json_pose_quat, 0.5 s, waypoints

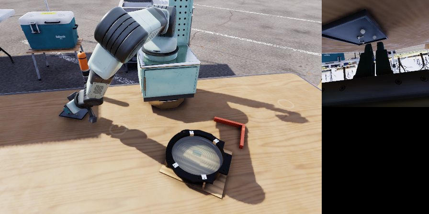R 71 -458 38, -47 -64 -61, 81 -59 0, 10. Camera 814 -186 591, -77 16 -62, 18 98 2
{"arm": {"position": [0.071, -0.458, 0.038], "rotation": [0.199, 0.801, 0.405, -0.393], "gripper": 0.010}}

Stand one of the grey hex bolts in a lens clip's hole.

{"arm": {"position": [0.067, -0.468, 0.020], "rotation": [0.204, 0.797, 0.408, -0.396]}}
